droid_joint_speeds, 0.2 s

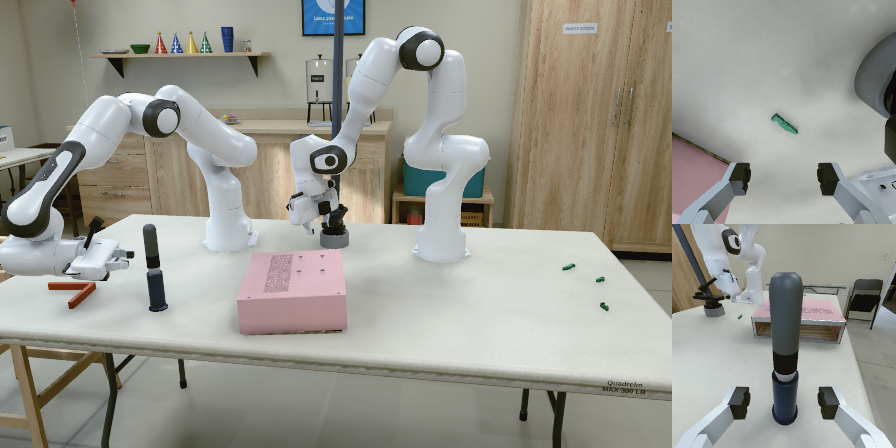R joints -19 51 -9 89 54 117 -153, 577 -427 138, -33 94 -9, 94 33 0, 59. L joints 12 9 62 151 -21 35 -25, 161 -23 110, 2 16 -99, -89 45 5, 58. Camera 1748 316 617, -94 -17 -29, -17 99 -1

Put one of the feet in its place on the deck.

[0.00, 0.00, 0.00, 0.00, 0.00, 0.00, 0.00, 0.26, -0.31, 0.14, 0.15, 0.14, -0.30, -0.27, -0.54, 0.20]
